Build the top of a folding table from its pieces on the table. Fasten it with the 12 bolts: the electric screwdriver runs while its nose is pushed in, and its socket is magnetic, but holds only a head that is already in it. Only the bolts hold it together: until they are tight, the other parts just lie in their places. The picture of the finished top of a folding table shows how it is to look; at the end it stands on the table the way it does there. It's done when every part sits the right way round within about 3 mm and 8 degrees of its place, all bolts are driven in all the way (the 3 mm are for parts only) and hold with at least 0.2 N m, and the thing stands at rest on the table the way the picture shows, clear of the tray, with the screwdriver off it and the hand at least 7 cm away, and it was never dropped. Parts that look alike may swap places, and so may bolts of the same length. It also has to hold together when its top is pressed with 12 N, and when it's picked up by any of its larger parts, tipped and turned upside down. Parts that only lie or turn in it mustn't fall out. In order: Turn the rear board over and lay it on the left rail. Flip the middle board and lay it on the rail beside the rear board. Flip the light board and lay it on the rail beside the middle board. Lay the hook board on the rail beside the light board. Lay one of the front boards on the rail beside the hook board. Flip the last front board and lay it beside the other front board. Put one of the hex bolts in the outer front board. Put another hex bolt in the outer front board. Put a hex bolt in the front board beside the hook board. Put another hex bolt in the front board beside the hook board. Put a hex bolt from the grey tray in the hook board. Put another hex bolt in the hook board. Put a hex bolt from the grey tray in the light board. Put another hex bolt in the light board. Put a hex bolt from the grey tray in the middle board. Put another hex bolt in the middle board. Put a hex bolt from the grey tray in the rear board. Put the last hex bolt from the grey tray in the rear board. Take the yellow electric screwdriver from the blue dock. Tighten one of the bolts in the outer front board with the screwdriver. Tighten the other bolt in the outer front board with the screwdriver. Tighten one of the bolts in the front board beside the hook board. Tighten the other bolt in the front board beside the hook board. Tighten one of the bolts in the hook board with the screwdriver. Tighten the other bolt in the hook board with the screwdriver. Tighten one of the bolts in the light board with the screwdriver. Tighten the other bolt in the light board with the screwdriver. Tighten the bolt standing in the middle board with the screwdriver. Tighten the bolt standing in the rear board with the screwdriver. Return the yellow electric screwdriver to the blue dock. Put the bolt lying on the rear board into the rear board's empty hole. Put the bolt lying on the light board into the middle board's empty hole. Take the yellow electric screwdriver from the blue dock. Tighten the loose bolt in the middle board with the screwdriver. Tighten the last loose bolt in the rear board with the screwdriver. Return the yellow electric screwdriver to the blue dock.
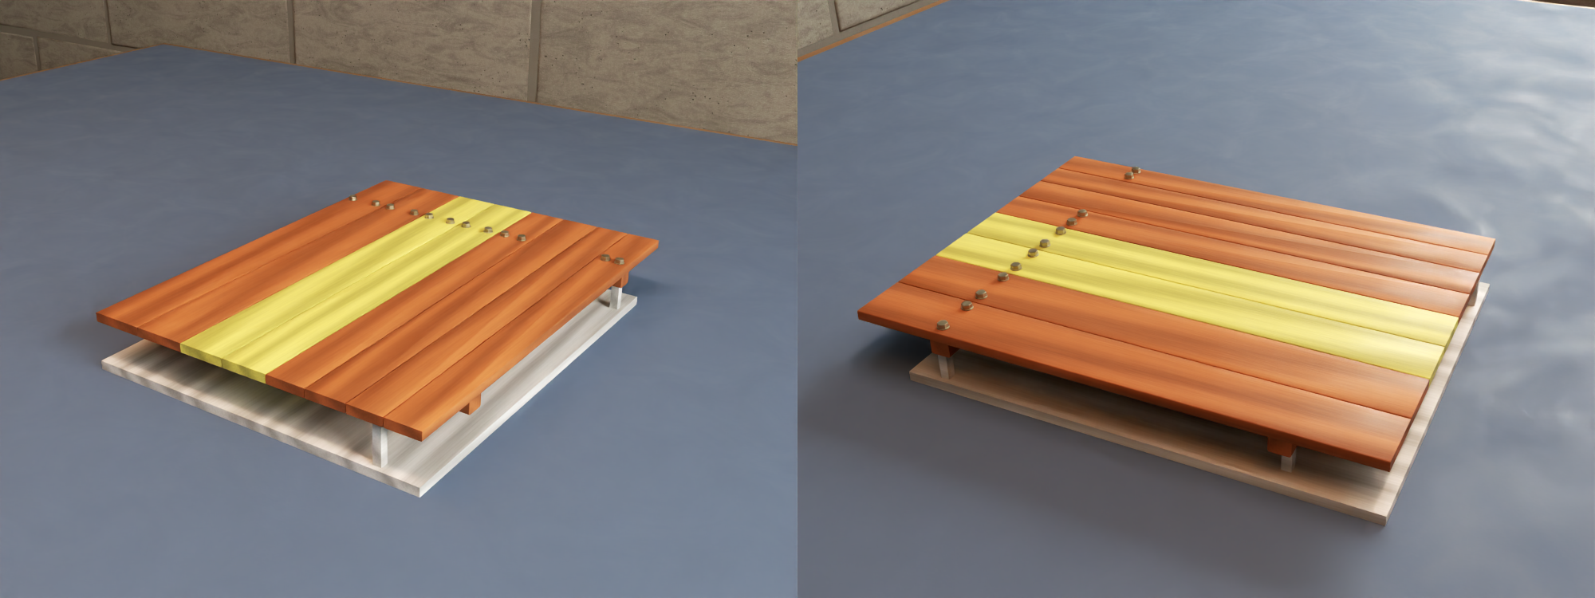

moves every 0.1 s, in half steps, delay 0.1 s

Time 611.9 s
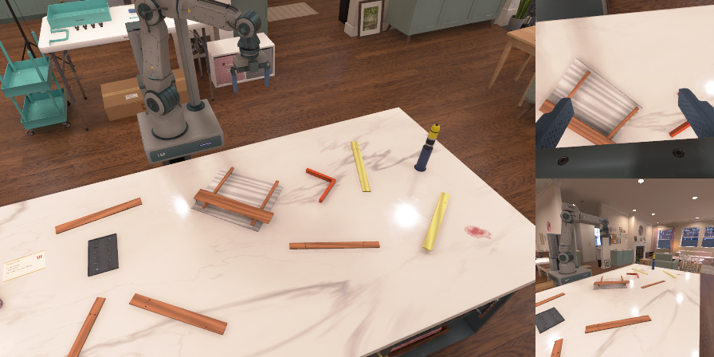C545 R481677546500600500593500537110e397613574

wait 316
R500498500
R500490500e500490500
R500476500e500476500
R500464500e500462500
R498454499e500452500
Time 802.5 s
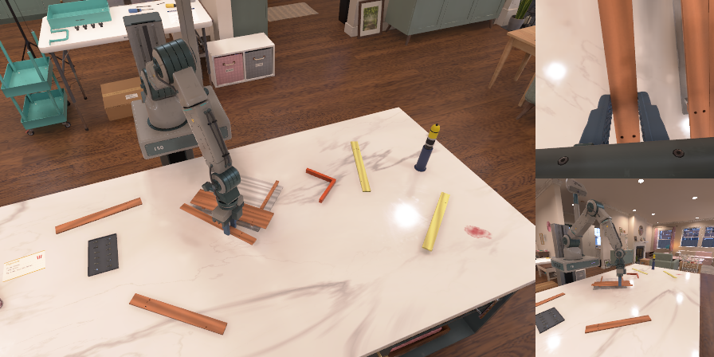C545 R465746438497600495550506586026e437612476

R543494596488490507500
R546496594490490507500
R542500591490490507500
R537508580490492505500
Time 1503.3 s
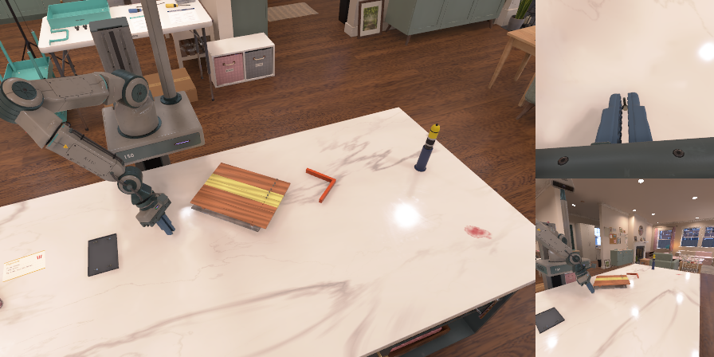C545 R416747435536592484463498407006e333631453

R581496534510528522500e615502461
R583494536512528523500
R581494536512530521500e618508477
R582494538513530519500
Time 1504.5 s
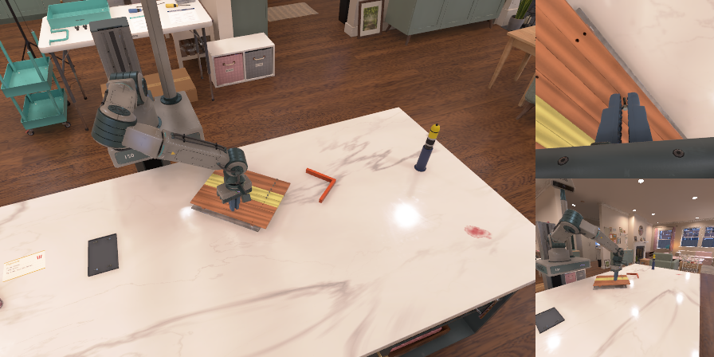C545 R468745459490599508416495446006e397644443

R586492541521530510500e572548520
R578496537521528508500
R563506532517522505500
R547514523511516504500
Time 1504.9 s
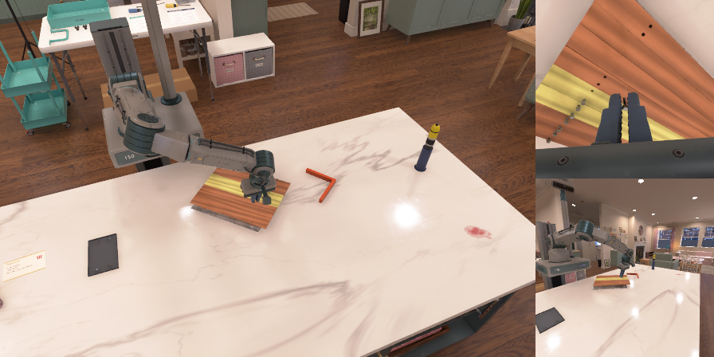C545 R485743468485596525407495464006e413654448

R524526513506508501500
R509526504
R502516500
R500504500500500500500
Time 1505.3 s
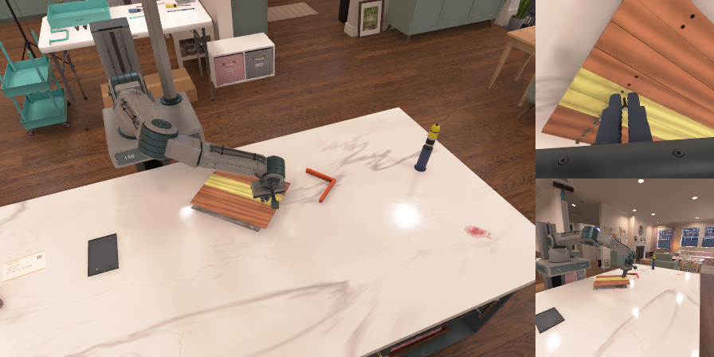C545 R492748471485594532405495470006e419660450

hold
hold
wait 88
R500502502
R502506502498500498500e504490503
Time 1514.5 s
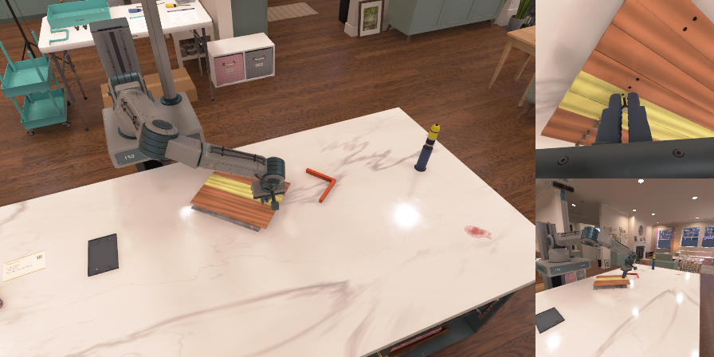C545 R492748471485594532405495470006e419660450

R502506502496500497500
hold
R498502500
hold
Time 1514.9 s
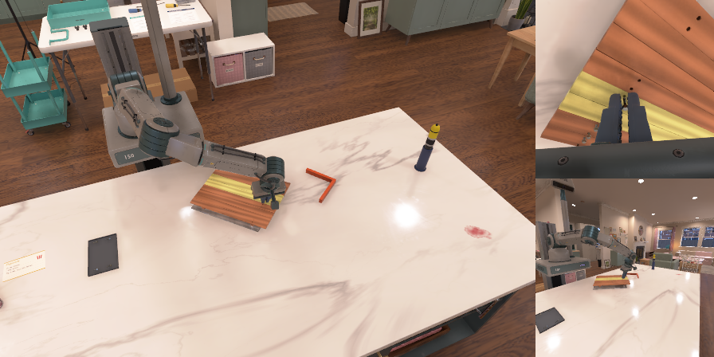C545 R492749471486594530405496470006e420658450

hold
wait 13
R500500500502500500500e504490503
hold
hold
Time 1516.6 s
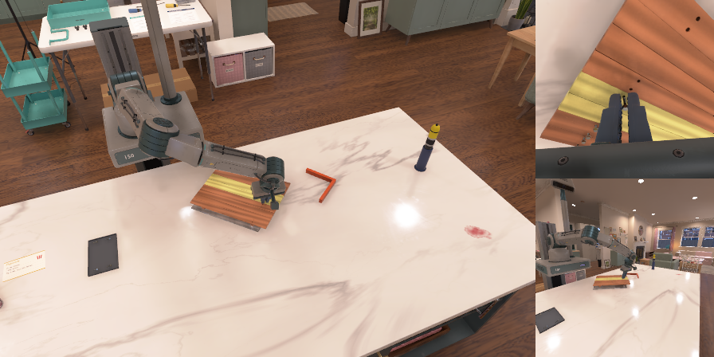C545 R492749471486594531405496470006e420658451

hold
hold
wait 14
R500502500
R500508500e506494503
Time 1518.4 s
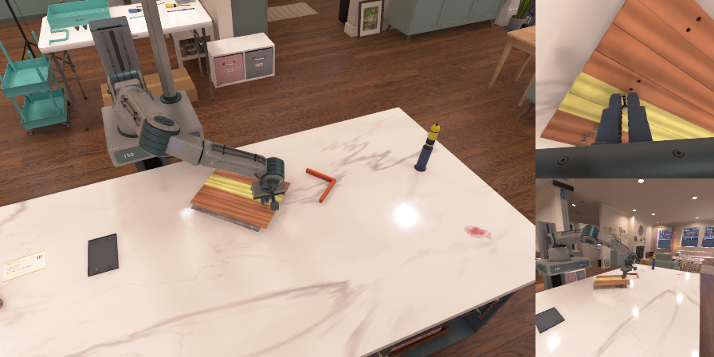C545 R492749471486594531405496470006e420657451

R500510500
R500506500
hold
hold
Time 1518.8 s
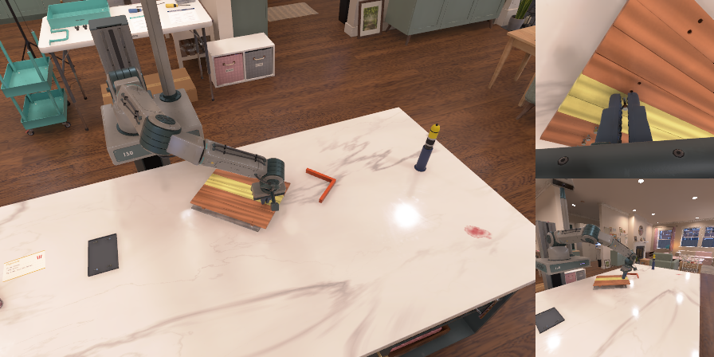C545 R492750471486594531405496470006e421657451

hold
hold
hold
hold
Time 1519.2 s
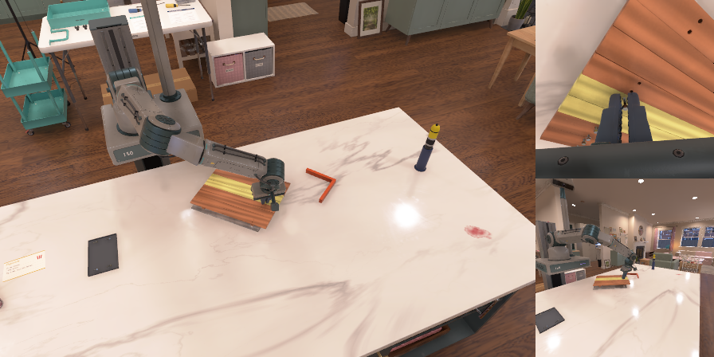C545 R492750471486594531405496470006e421657451

hold
hold
hold
hold
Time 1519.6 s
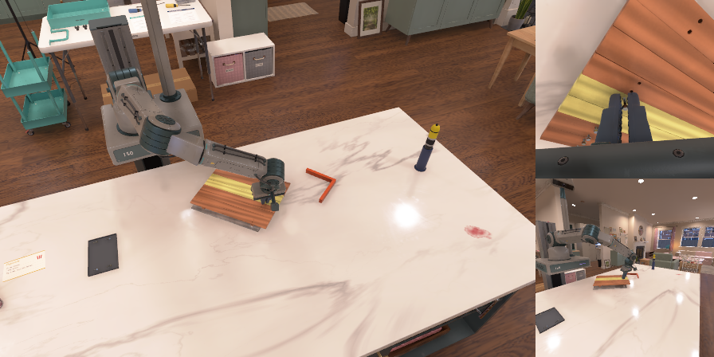C545 R492750471486594531405496470006e421657451

hold
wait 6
R500504500
R500500500e504490503
R500496500
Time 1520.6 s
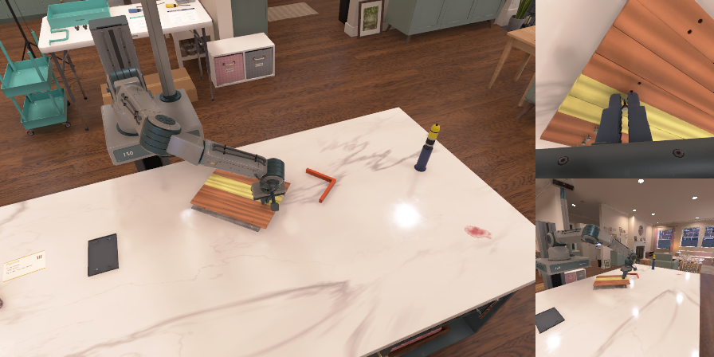C545 R492750471486594531405496470006e421657451

R500494500
hold
hold
hold
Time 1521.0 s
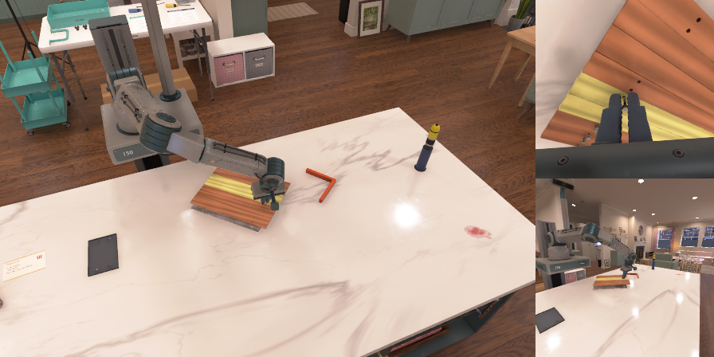C545 R492749471486594531405496470006e421655451

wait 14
R500500502e507494505
R500500502502498502500
R500500502
hold
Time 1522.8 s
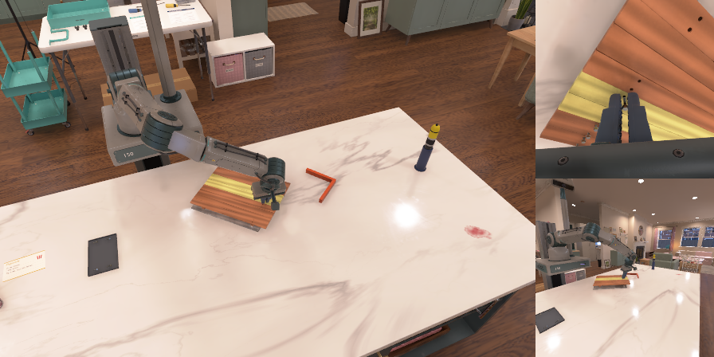C545 R492749471485594531405495469006e422654452

hold
hold
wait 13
R500504500
R500508500
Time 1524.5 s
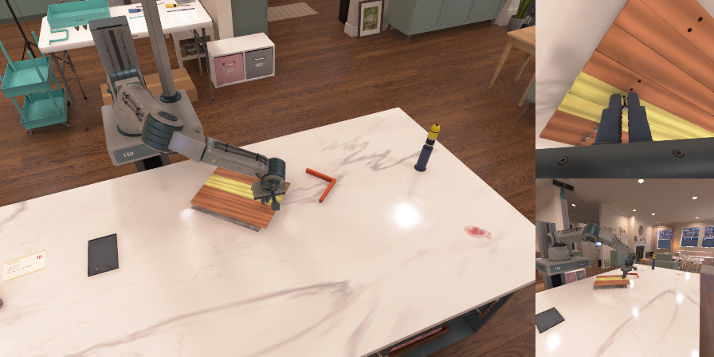C545 R492749471485594532405495469006e423655452

R500510500
hold
hold
hold
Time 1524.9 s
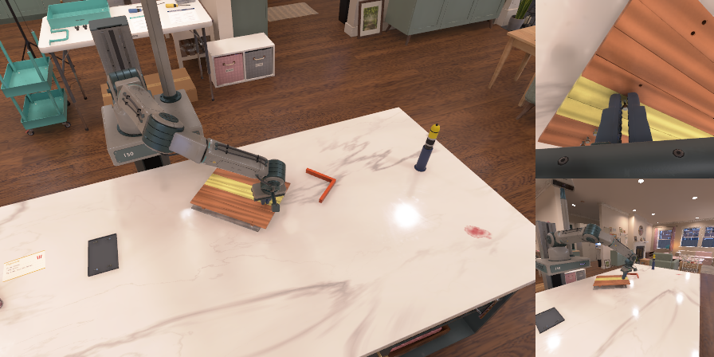C545 R492751471485594532405495469006e423656452

hold
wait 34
R500500500500500500514
R500500500500500500506
hold
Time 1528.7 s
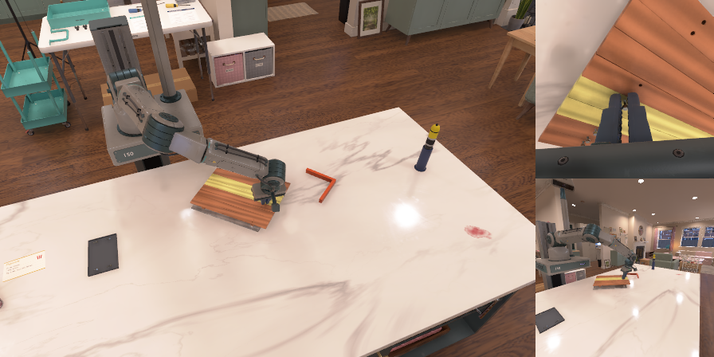C545 R492751471485594532405495469017e423656452

hold
R496492499
R494476499498502500500
R479470494492508499500
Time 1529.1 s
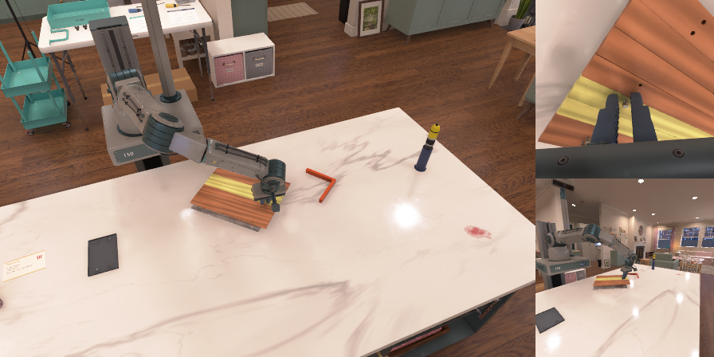C545 R492751471485594532405495469012e423655452

R452478487486516497500
R428490480481522494500
R421498477477526494500
R421504477476528496500
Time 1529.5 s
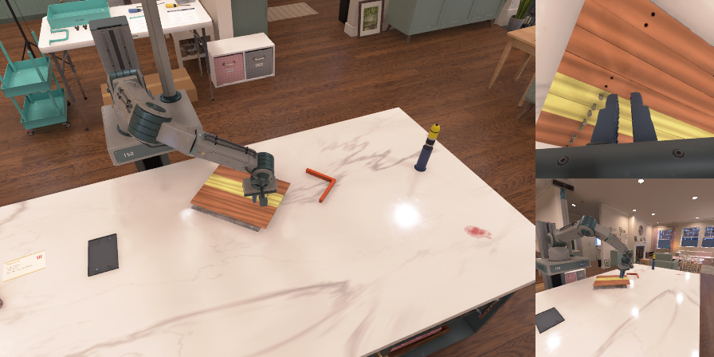C545 R483746469490597524402495480012e414644450

R419504477476528498500
R417502476476528499500
R417500476475526501500
R419502477475526501500e491438525
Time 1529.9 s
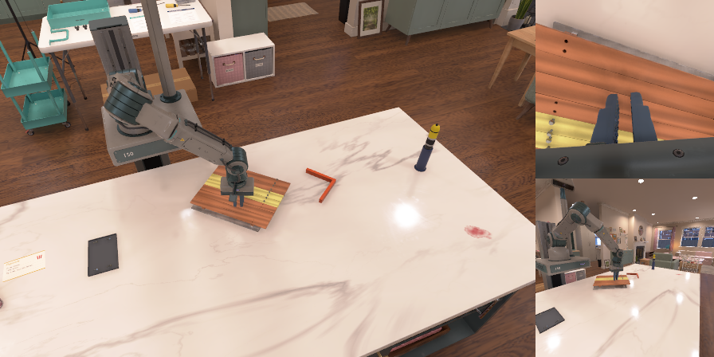C545 R466747464496600508400496501012e406628451

R417502476475526503500
R415502476475528503500
R415500476475528505500e506456532
R413498475474528507500
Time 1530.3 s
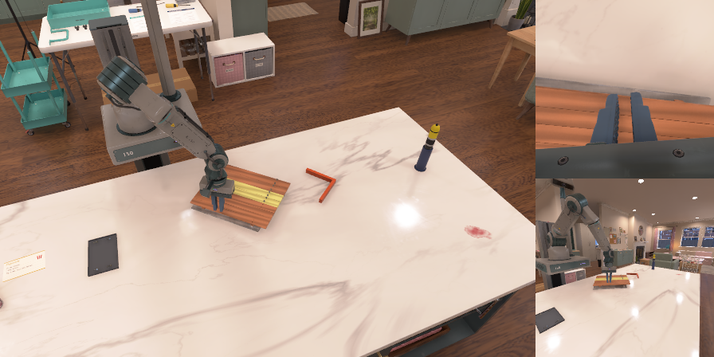C545 R449747459494599491402496521012e405616458

R413500475476526508500
R415502478476526508500
R415502478476528510500
R413500475477528512500e497504495
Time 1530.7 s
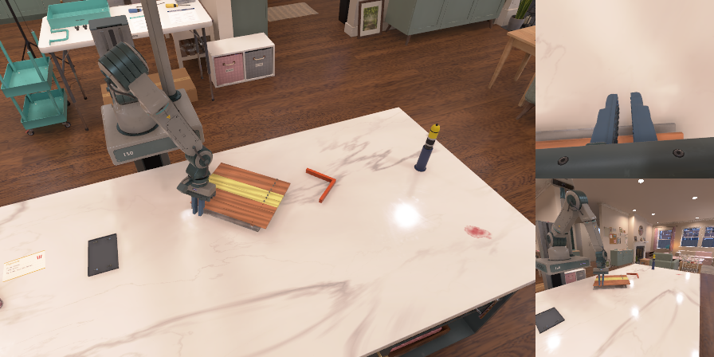C545 R431747454486596476408497540012e406610462

R411500475477528514500
R409500477477526514500
R408498479479526514500
R410498479481526515500
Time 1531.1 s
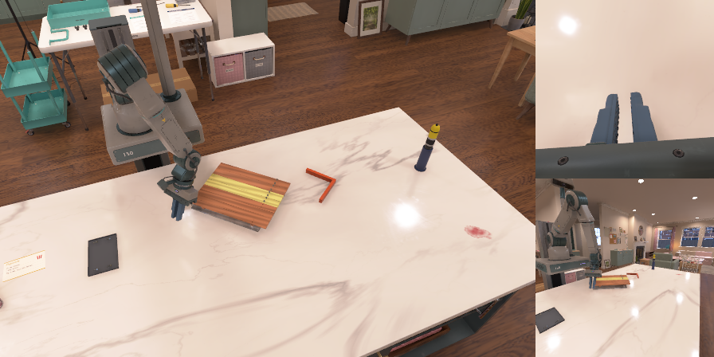C545 R412748449472589464418498557012e405611461

R410500479481528517500
R410500481480528519500
R410498483482526519500
R412498483484526519500e490530478
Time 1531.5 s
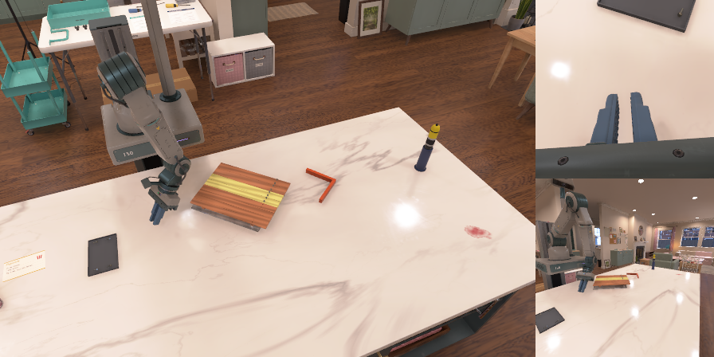C545 R394747445455580459431498573012e405615458

R412500483484526519500
R412500483484526521500
R411498485486526522500
R413498486488526522500
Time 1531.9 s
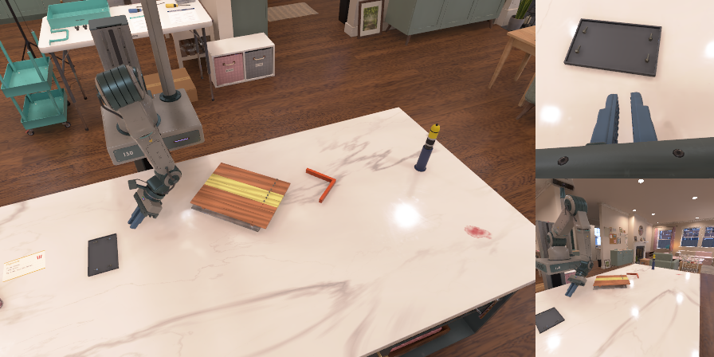C545 R375747441437567461446499584012e403621453

R415502486488526522500
R429514489490522519500
R450526493495516513500
R472534495497508507500
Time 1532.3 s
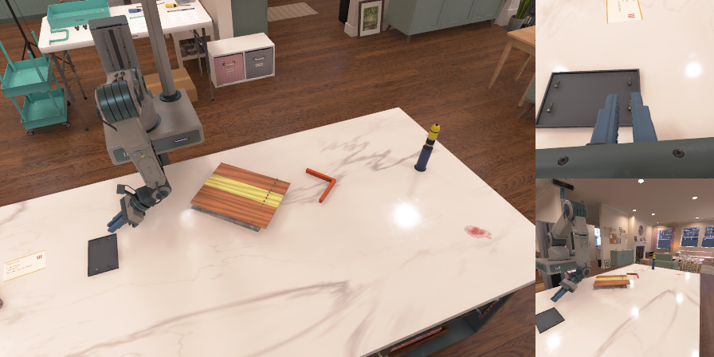C545 R358748439422554469462499593012e401629448

R488536498497504504500
R496528499e496532489
R498514500
hold
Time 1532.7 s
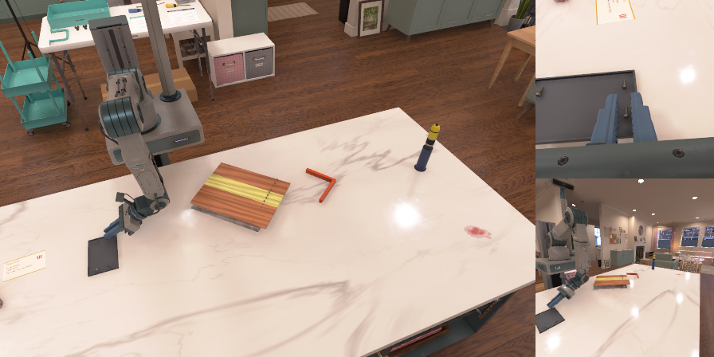C545 R354755438418550472467500594012e400638445

hold
hold
hold
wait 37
R500506502500506502500
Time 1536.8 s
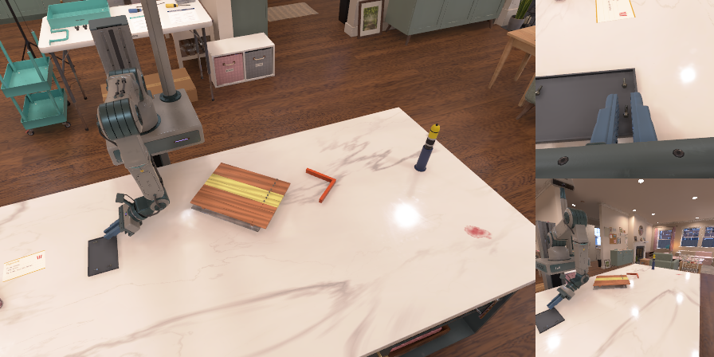C545 R354756438419551471467500594012e400639445

R502512502500510502500
R502514500500510502500
R500510498500508502500
R501504496500506502500
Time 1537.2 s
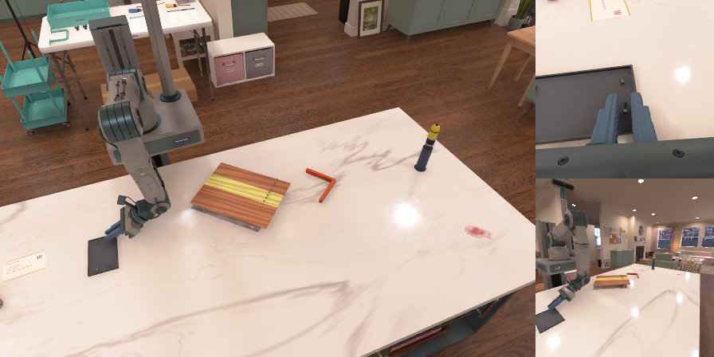C545 R354757438417550476472500596012e400641444

R503502494
R503500494
hold
R501500496
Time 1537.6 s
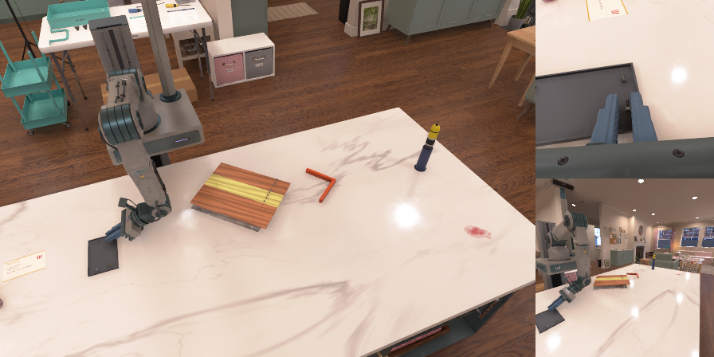C545 R355758437416549478474499597012e400642444

R500500498
R500496500
R500492502
R500490502
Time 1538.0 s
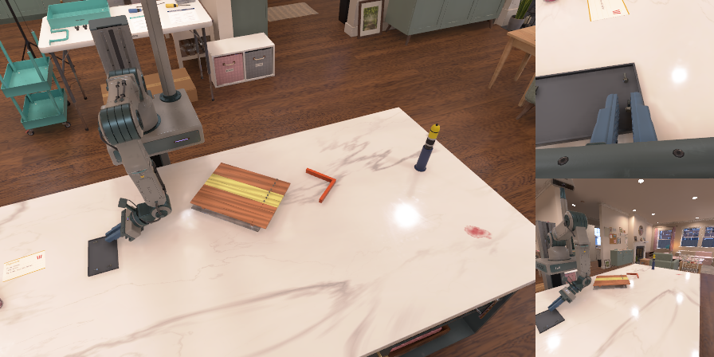C545 R355758437416549478474499597012e400642444

R500490500
hold
hold
R498500502
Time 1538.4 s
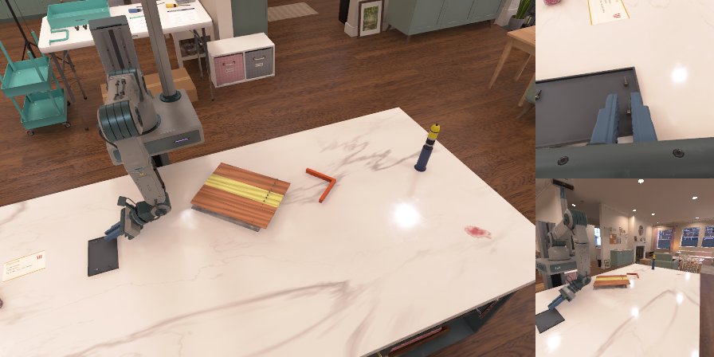C545 R355756437416549478474500597012e400640445

hold
hold
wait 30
R500502500500502500500
R500506500500506498500
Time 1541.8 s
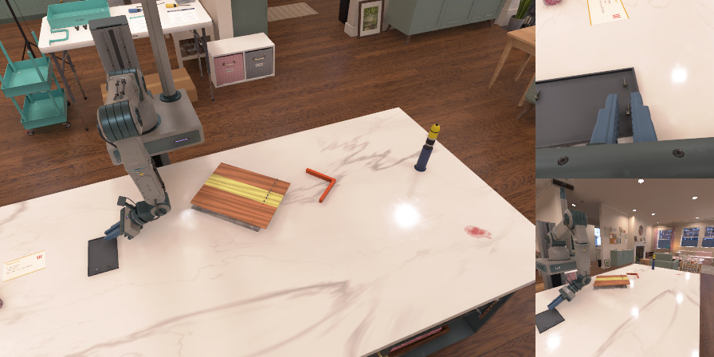C545 R355756437416549478474499597012e400640445

R498510502500510498500
R498510502498508498500
R498510500498504500500
R500508500500502500500
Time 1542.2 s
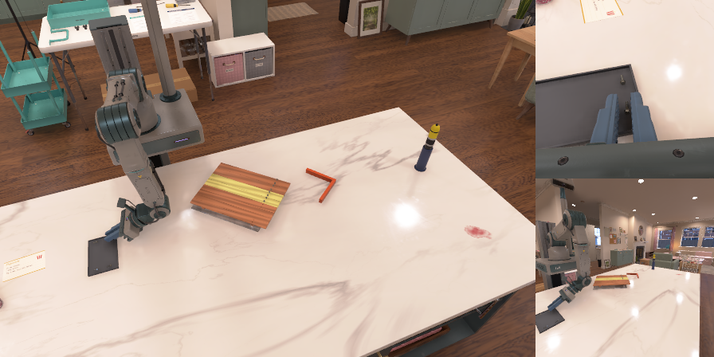C545 R354758437415550482479500598012e398641444

R500508500
R500506498
hold
hold
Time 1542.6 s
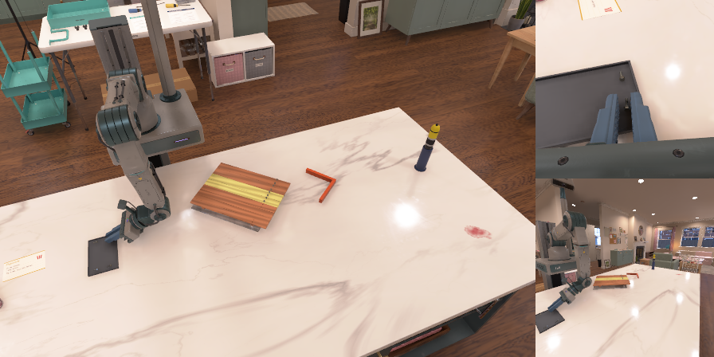C545 R354759437415550483480500598012e398643443

hold
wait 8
R500500500500500500488
hold
hold
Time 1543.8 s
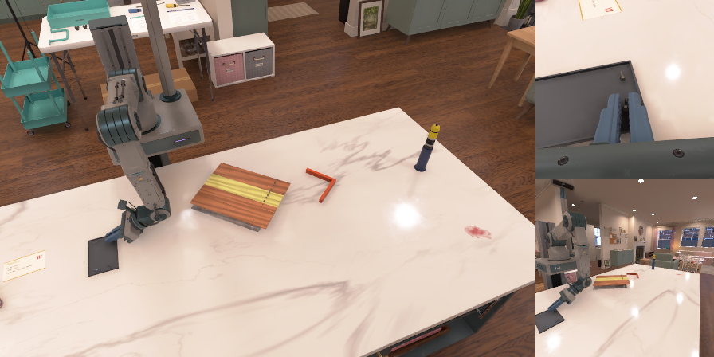C545 R354759437415549483480500598006e398643443

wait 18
R500488500
R500472500
R508454501500498498500
R522440504501496494500
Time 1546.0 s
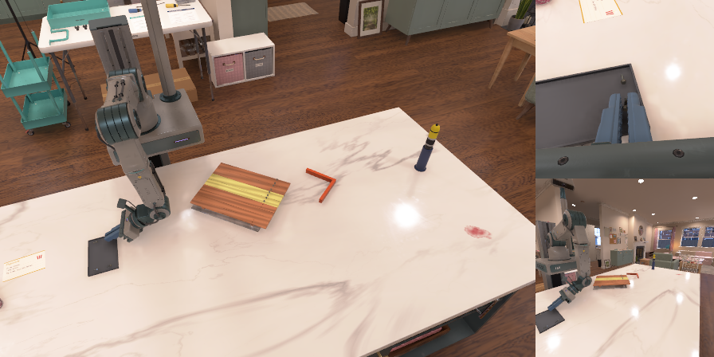C545 R354757437415550483480500598006e398640444

R551446510503492484500e495424528
R581466515504488476500
R598488519506484471500
R608498518508482469500
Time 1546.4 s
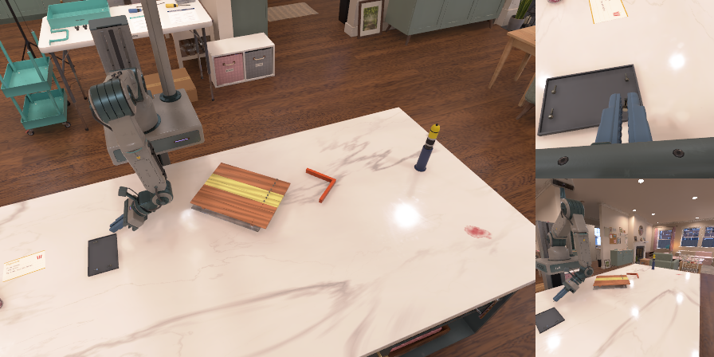C545 R364747439422558479474501597006e398626449

R612502519510480469500
R612504521510480467500e505468519
R612502523510482467500
R612498523512482468500
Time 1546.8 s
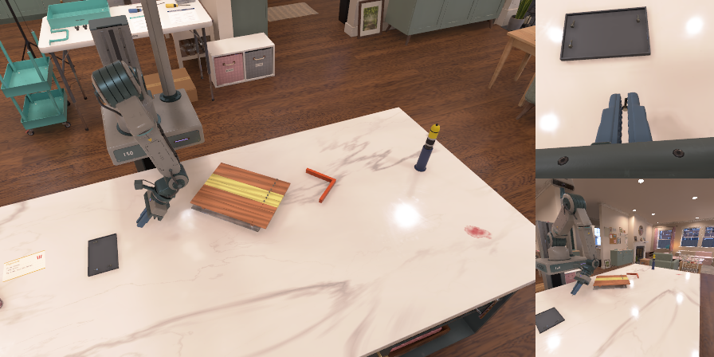C545 R387747443440575473461502592006e401618455

R611496525512482468500
R611496525514482470500e493482513
R611498527514482470500
R611500529516482470500
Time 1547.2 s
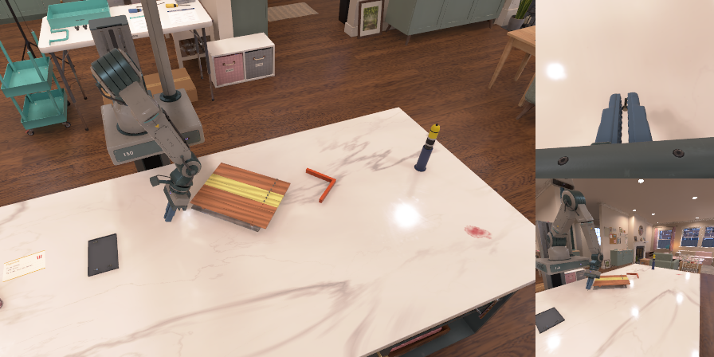C545 R411746448462589474450504587006e401612458

R611498529518480471500
R611494527518482471500
R611494525518482471500e490510488
R611496525520482471500
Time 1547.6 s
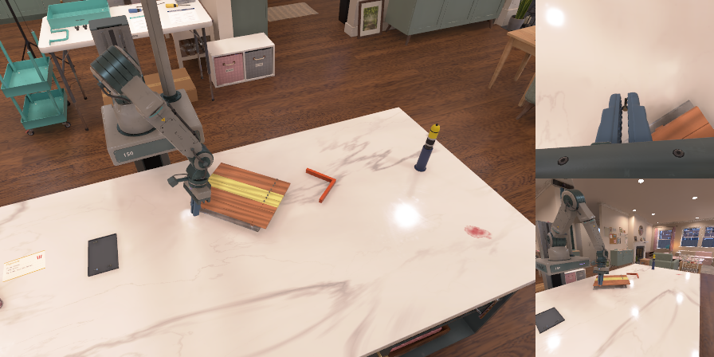C545 R434745454484597481440505580006e401611459

R611498527520482471500
R609494529522484472500
R609492529521484473500
R607492526523482474500e489558461
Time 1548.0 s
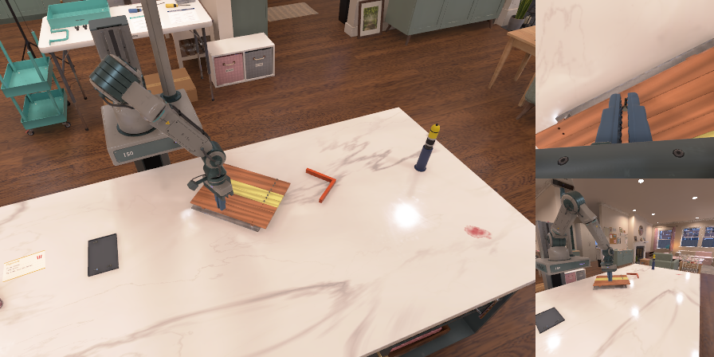C545 R457744460506600495432508572006e400616455

R607494528523482476500
R604494530523484476500
R591500527520486479500
R568510519517490485500e504574476
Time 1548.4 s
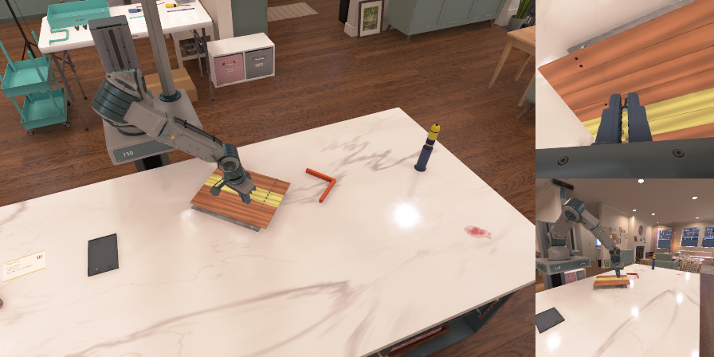C545 R479742466522597513424509565006e400629448

R541522512510494492500
R517530505505496495500
R504524503
hold
